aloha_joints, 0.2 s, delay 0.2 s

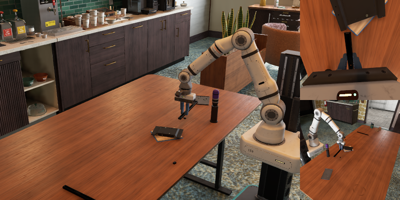R joints 73 23 112 -1 45 -86, 197 -456 87, -1 0 -100, 24 -97 0, 18. Torso joints 380. Base. Camera 1685 611 930, -69 -62 -39, -67 74 0
[1.275, 0.393, 1.963, -0.013, 0.788, -1.508, 0.16, 0.380, 0.000, 0.000, 0.000]

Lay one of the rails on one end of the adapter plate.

[1.059, 0.399, 2.000, -0.007, 0.743, -1.411, 0.00, 0.380, 0.000, 0.000, -0.001]
